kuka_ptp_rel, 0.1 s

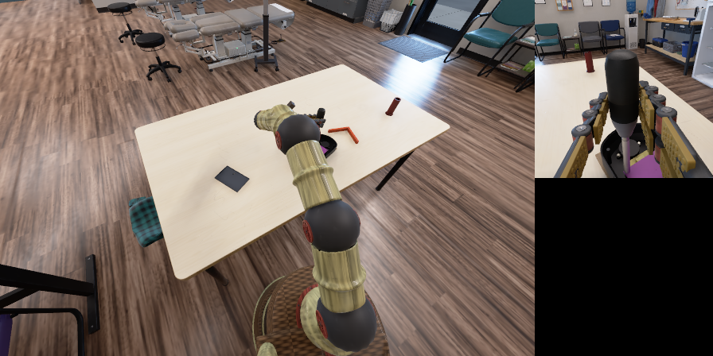R joints -8 46 18 62 -80 87 -54, 793 -165 195, 9 -98 -16, -100 -9 1, 36. Torso joints 71. Base. Camera 52 183 793, 58 -8 -81, -13 -99 0

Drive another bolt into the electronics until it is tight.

PTP_REL {A1 -0.03, A2 0.05, A3 -0.01, A4 -0.05, A5 0.03, A6 0.03, A7 -0.03}
GRIP(0.0)
